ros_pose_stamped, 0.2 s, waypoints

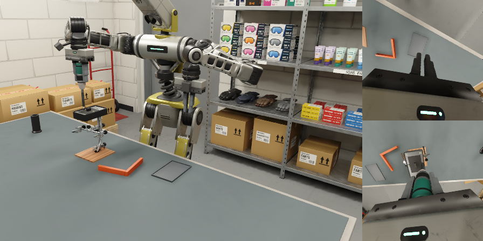R 512 -109 335, 1 -1 -100, 0 -100 1, 34. L 399 322 246, 1 -5 -100, -6 100 -5, 10. Base. Camera 1419 835 595, -83 -44 -33, -48 88 2
right_pose: {position: {x: 0.5124, y: -0.1085, z: 0.3349}, orientation: {x: 1.000, y: 0.001, z: 0.003, w: 0.003}}
right_gripper: {position: 0.0340}
left_pose: {position: {x: 0.3988, y: 0.3223, z: 0.2463}, orientation: {x: -0.031, y: 0.999, z: -0.027, w: 0.002}}
left_gripper: {position: 0.0097}
base: {forward: 0.0000, left: 0.0000, turn_left: 0.000}

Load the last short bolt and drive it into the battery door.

right_pose: {position: {x: 0.5117, y: -0.1080, z: 0.3361}, orientation: {x: 1.000, y: 0.000, z: 0.004, w: 0.002}}
right_gripper: {position: 0.0000}
left_pose: {position: {x: 0.3994, y: 0.3299, z: 0.2383}, orientation: {x: -0.005, y: 1.000, z: 0.001, w: 0.002}}
left_gripper: {position: 0.0098}
base: {forward: 0.0004, left: -0.0002, turn_left: 0.000}
